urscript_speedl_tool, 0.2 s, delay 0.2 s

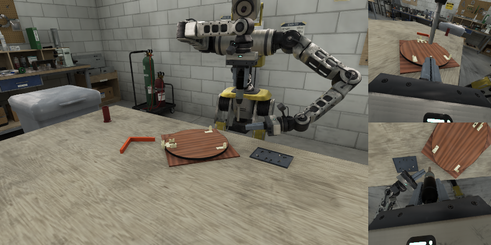R 219 189 874, 0 100 0, -87 0 49, 31. L 264 381 872, -97 15 19, 20 0 98, 2. Base. Camera 481, -1 37 93, 100 4 0

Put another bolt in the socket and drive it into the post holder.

speedl(in_tool([-0.017, -0.036, 0.004, 0.00, 0.00, 0.00]), a=5) # right
rq_move(207) # right
speedl(in_tool([0.000, 0.000, 0.000, 0.00, 0.00, 0.00]), a=5) # left
rq_move(255) # left
set_base([0.000, 0.000, 0.00])
